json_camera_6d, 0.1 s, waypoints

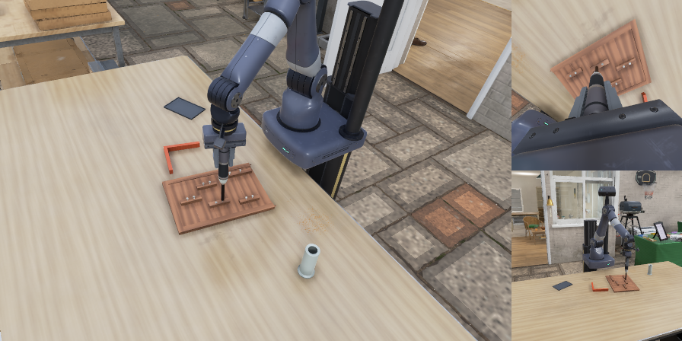R -92 -24 1041, -8 73 68, -97 9 -21, 30. Base. Camera 1641, 8 -73 -68
{"arm": {"position": [-0.092, -0.024, 1.041], "rotation": [0.213, 0.681, -0.701, -0.974, 0.090, -0.208], "gripper": 0.030}, "base": [0.000, 0.000, 0.000]}

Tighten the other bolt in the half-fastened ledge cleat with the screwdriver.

{"arm": {"position": [-0.091, -0.023, 1.043], "rotation": [0.213, 0.681, -0.701, -0.973, 0.082, -0.216], "gripper": 0.001}, "base": [0.000, 0.000, 0.000]}
